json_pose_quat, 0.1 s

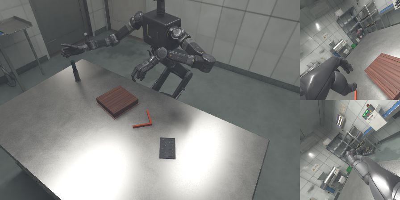R 705 -261 289, 82 58 1, 58 -82 -1, 0, tips 65 95 79, 23 81 105, 5 84 111, -13 78 106, -31 69 91. L 488 303 274, 30 -7 -95, -93 20 -31, 36, tips 15 -21 125, 24 -72 126, 7 -72 126, -10 -40 66, -21 -39 60. Base. Camera 1120 1137 1059, -49 -55 -68, -75 66 1
{"right": {"position": [0.705, -0.261, 0.289], "rotation": [0.216, -0.672, -0.211, -0.676], "gripper": 0.000, "thumb": [0.065, 0.095, 0.079], "index": [0.023, 0.081, 0.105], "middle": [0.005, 0.084, 0.111], "ring": [-0.013, 0.078, 0.106], "little": [-0.031, 0.069, 0.091]}, "left": {"position": [0.488, 0.303, 0.274], "rotation": [0.098, -0.621, 0.768, -0.124], "gripper": 0.036, "thumb": [0.015, -0.021, 0.125], "index": [0.024, -0.072, 0.126], "middle": [0.007, -0.072, 0.126], "ring": [-0.010, -0.040, 0.066], "little": [-0.021, -0.039, 0.060]}, "base": [0.000, 0.000, 0.000]}

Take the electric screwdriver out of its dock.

{"right": {"position": [0.704, -0.267, 0.269], "rotation": [0.217, -0.672, -0.210, -0.677], "index": [0.023, 0.080, 0.106], "little": [-0.032, 0.069, 0.091]}, "left": {"rotation": [0.099, -0.620, 0.768, -0.123]}}
